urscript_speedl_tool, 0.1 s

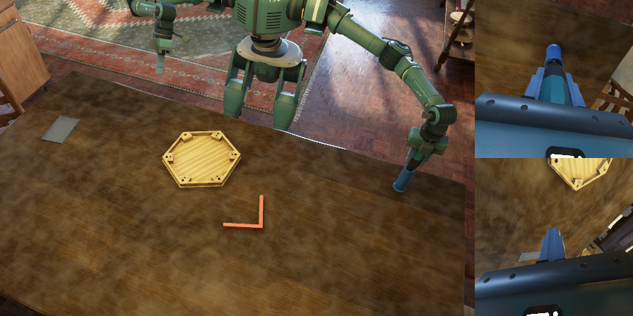R -291 847 1136, -19 87 -46, 42 -35 -84, 0. L 601 952 790, 0 100 0, 92 0 -39, 34. Base. Camera 1111, 0 77 64, 100 0 0

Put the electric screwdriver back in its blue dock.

speedl(in_tool([0.000, 0.000, 0.000, 0.00, 0.00, 0.00]), a=5) # right
rq_move(255) # right
speedl(in_tool([-0.001, 0.001, 0.021, 0.00, 0.00, 0.00]), a=5) # left
rq_move(255) # left
set_base([0.000, 0.000, 0.00])
